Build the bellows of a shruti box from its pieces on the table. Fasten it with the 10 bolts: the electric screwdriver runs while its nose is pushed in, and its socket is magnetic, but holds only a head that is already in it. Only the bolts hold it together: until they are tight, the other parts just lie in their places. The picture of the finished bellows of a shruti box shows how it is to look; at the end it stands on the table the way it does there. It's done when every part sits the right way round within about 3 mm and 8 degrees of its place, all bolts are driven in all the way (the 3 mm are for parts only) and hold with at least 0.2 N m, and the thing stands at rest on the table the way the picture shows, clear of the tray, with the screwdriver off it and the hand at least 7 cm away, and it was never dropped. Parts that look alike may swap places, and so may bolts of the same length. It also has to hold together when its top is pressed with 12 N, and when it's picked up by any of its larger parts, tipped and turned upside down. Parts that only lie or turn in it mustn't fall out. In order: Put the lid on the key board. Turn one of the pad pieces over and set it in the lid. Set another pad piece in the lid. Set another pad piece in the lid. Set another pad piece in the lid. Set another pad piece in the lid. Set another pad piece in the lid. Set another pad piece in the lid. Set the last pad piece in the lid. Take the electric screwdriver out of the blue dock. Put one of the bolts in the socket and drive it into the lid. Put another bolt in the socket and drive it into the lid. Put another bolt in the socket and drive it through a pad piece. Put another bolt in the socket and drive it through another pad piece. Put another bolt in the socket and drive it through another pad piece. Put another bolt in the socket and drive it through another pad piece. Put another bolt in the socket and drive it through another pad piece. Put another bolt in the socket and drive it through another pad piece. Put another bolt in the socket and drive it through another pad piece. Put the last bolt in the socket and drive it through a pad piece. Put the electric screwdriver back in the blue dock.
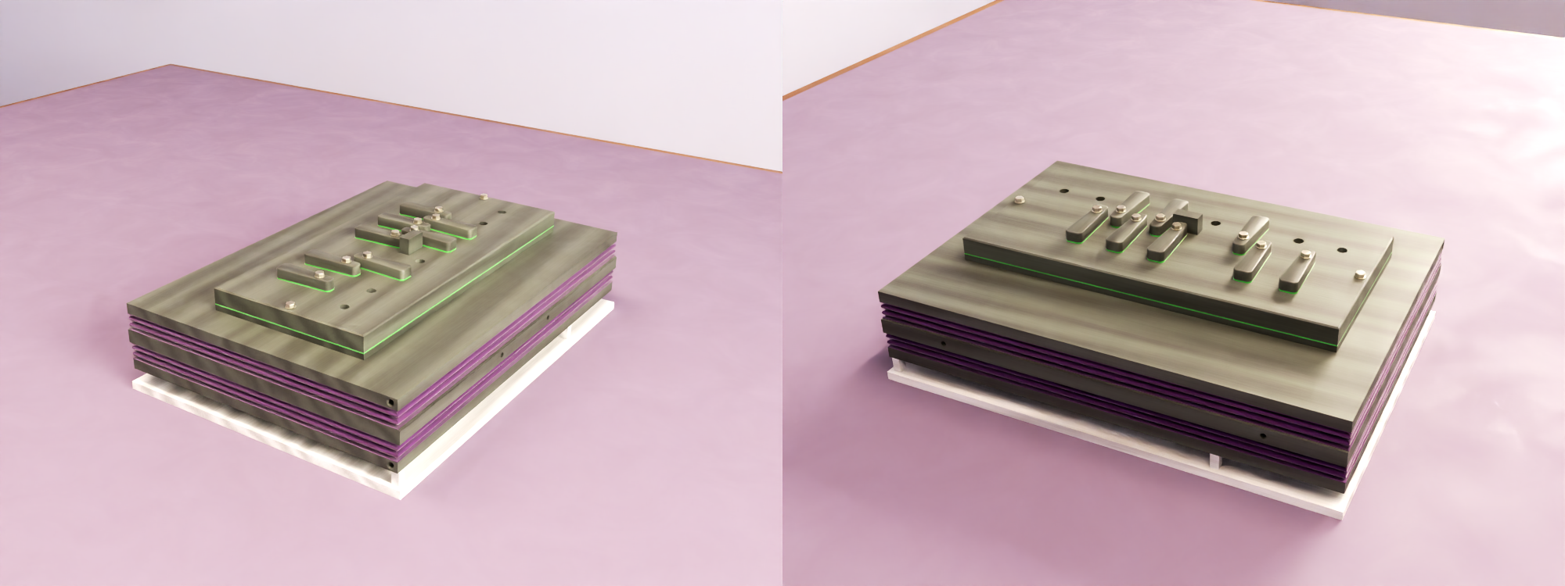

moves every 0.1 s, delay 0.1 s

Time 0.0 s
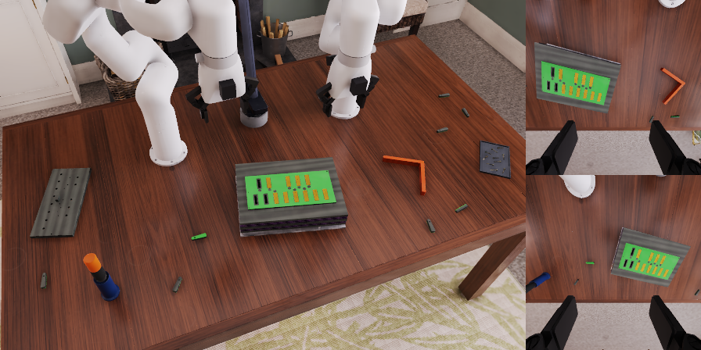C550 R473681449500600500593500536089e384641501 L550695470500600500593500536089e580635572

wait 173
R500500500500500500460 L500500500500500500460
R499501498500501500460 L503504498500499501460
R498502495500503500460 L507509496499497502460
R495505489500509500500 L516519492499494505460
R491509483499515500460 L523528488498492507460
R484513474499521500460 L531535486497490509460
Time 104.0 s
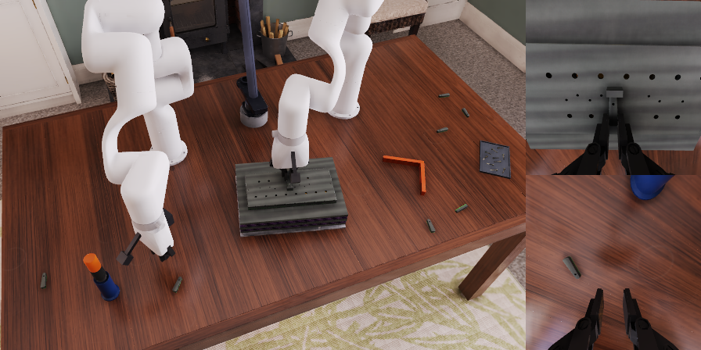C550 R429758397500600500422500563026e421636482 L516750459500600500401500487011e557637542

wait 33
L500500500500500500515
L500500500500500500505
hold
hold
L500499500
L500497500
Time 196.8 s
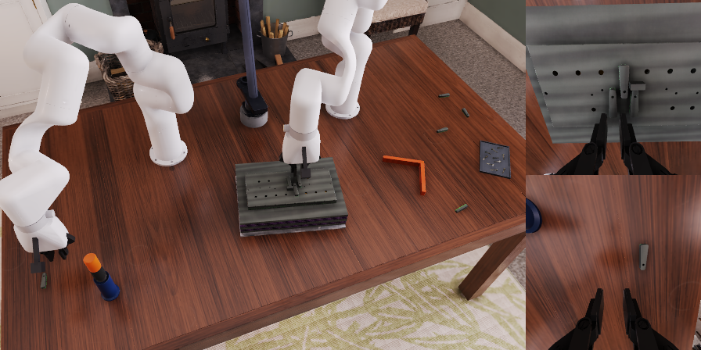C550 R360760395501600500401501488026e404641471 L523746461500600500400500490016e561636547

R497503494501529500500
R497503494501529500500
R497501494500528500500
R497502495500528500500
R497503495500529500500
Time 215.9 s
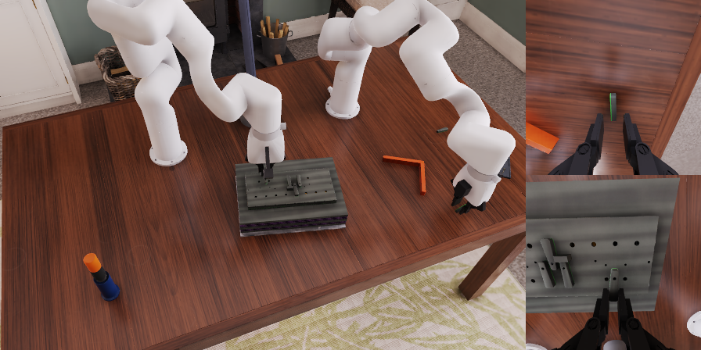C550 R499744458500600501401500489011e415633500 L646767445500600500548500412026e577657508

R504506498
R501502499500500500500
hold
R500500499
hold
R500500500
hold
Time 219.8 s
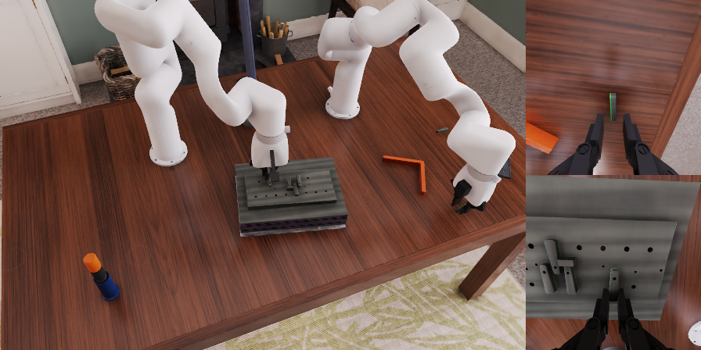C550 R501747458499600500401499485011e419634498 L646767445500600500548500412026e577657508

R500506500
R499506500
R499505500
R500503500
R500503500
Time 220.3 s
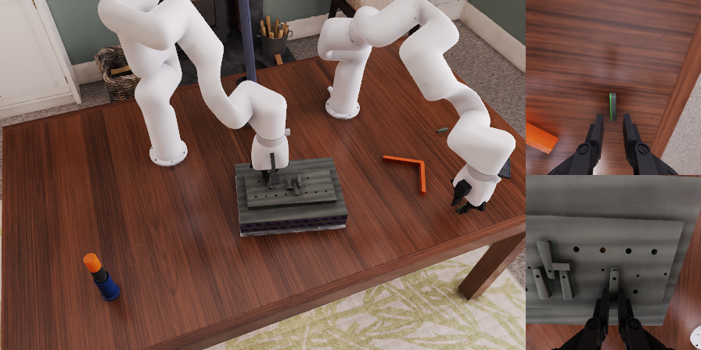C550 R501750458499600500401499485011e421634498 L646767445500600500548500412026e577657508

R500502500
R500503500
R500500500
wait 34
R500499500
hold
R500499500
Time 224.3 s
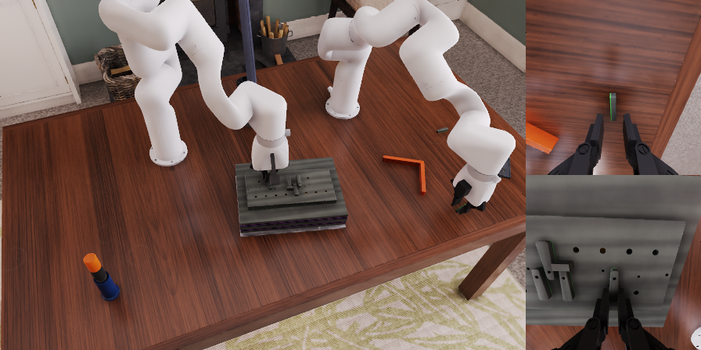C550 R501750458499600500401499485011e421634498 L646767445500600500548500412026e577657508

R499500501
hold
R500501501500500500514
R500501500500500500505
hold
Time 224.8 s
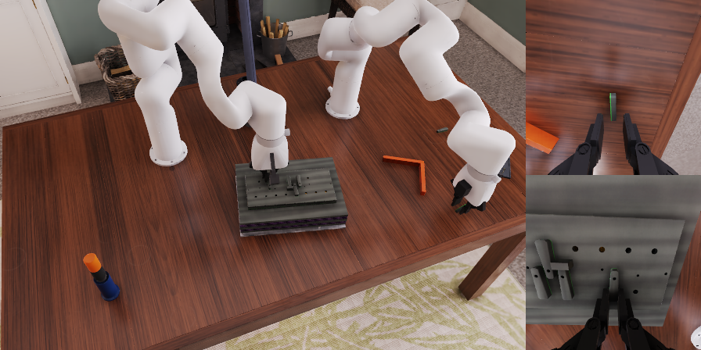C550 R501750458499600500401499485011e421634498 L646767445500600500548500412026e577657508

hold
R500500500
hold
R500499500
R500497500
R500494500
R501490500
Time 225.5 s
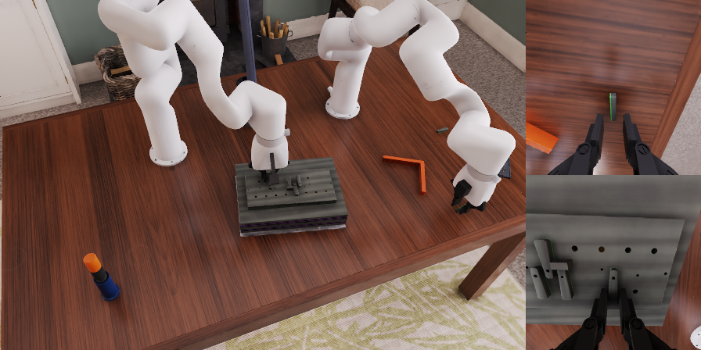C550 R501750458499600500401499485016e421634498 L646767445500600500548500412026e577657508

R500489500
hold
hold
hold
hold
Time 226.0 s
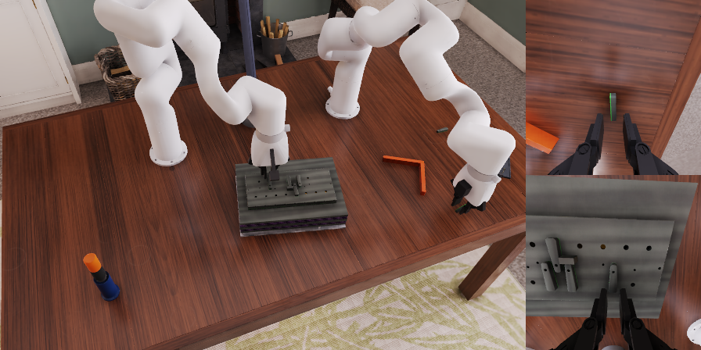C550 R501746458499600500401499485016e418633499 L646767445500600500548500412026e577657508

Re503500505
hold
R501500500
hold
hold
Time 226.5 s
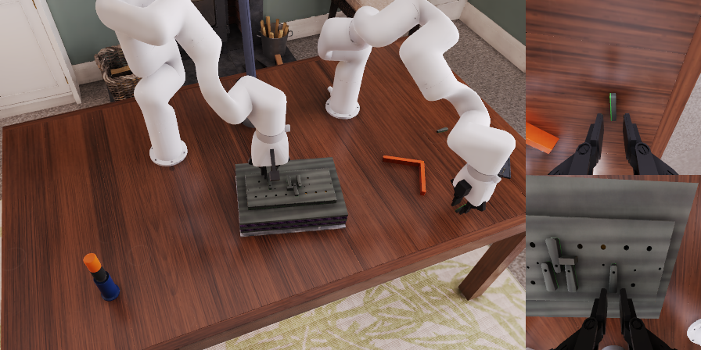C550 R501746458499600500401499485016e419633500 L646767445500600500548500412026e577657508

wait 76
L500501500500499500500
L500502500500498501500
L500504500500498501500
L500505500
L499506500
L500506500
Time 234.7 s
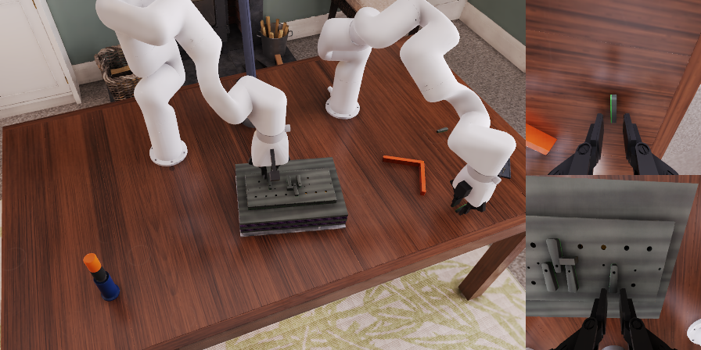C550 R501746458499600500401499485016e419633500 L646769445499600500550500413026e577657508

L501506501
L500505500
L500504500
L500504500
L501504500
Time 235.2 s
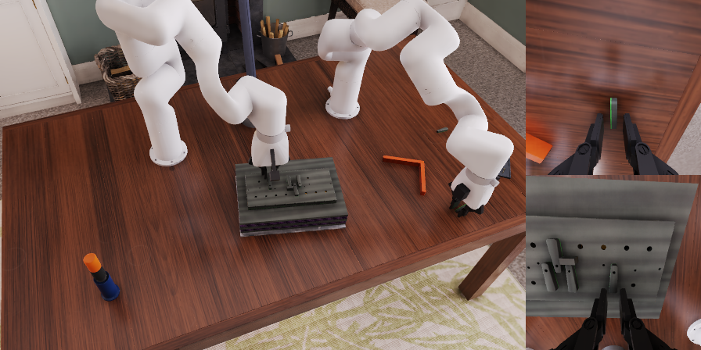C550 R501746458499600500401499485016e419633500 L646771445499600500550500413026e577658507

L500506500
L500500500
hold
hold
hold
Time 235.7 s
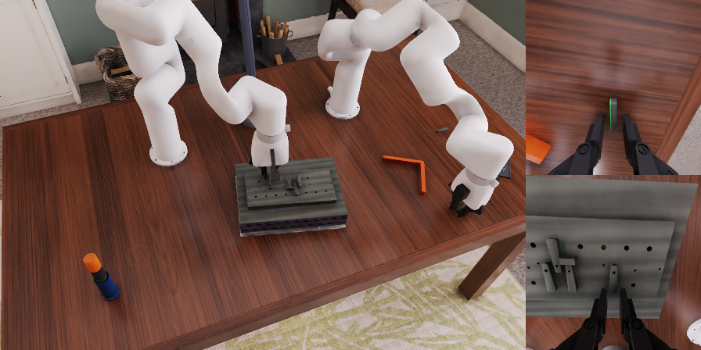C550 R501746458499600500401499485016e419633500 L646771445499600500550500413026e577659507

hold
hold
L501499500
L501498500500500500474
hold
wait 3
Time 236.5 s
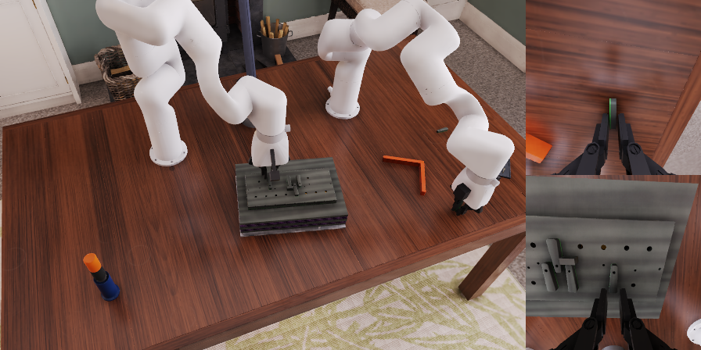C550 R501746458499600500401499485016e419633500 L646771445499600500550500413008e578658507

hold
hold
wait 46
R500499500 L500499500
R500498500500499500500 L499497500
R502494500500496499500 L496491501500503501500
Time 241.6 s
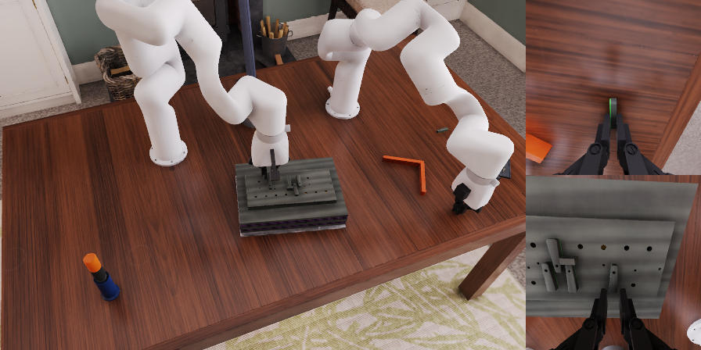C550 R501746458499600500401499485016e419633500 L646771445499600500550500413008e578658507

R503490500500493499510 L491485503500506503500
R506487499500487498500 L482481504500511506500
R508488499499480498500 L472481506501517510500
R511487499499475497500 L464482507501523513500
R513487499499473497500 L462483509500525514500
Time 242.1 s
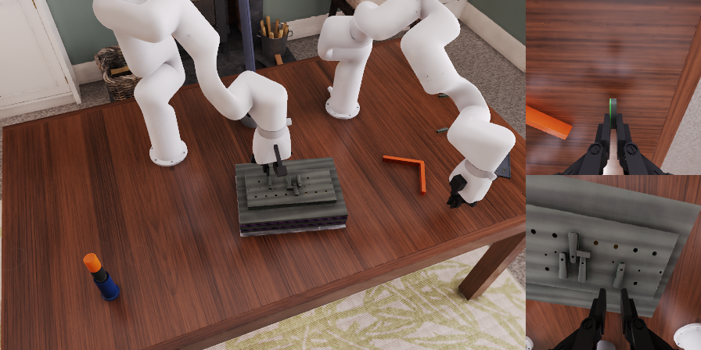C550 R503742458501600500404501471019e417633501 L641765446494600500539503408008e577653512

R513488498498473497500 L459483509499525515500
R512489500498472497500 L457482508497526516500
R512488499498473497500 L459482508496525516500
R512489498497473497500 L460483509495525516500
R512490499497472497500 L459483507493524517500
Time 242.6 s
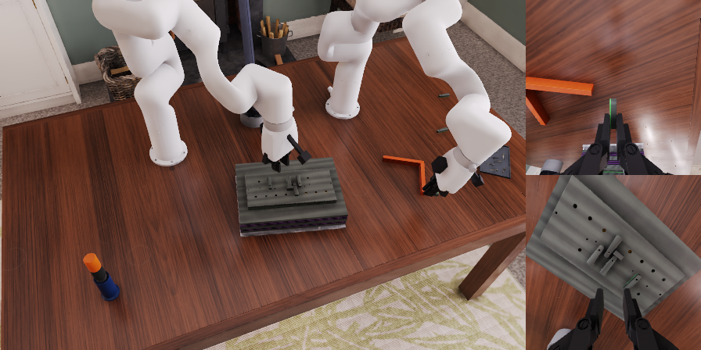C550 R510735457508600499433504426026e417633501 L618755451468595506489503401008e578646521

R513489500496472497500 L458482506492524518500
R513488499496472497500 L458482506491523517500
R512488499496472497500 L458482507490523517500
R511488497496473497500 L458483508488522518500
R512488500495473497500 L459483509488521518500
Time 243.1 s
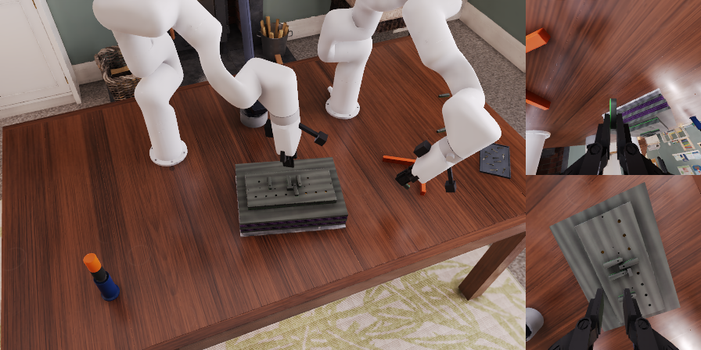C550 R516729457514599498478501402026e417633500 L597745454446583511451479415008e579643527

R513488500495473497500 L459481508486520518500
R512489500495473498500 L458481506486519518500
R512489499494473498500 L459482506485518518500
R513488500493473497500 L458482508484517519500
R513489500493473497500 L459482508482516519500
